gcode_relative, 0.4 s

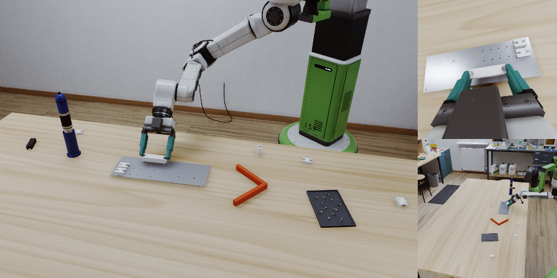R 880 -33 41, 56 44 -70, 62 -78 1, 80. Base. Camera 1394 840 721, -55 -64 -53, -76 65 0

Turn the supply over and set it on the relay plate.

G91 G1 X0.3 Y-0.1 Z-10.7 A0.0 B0.0 C0.0 S71.0
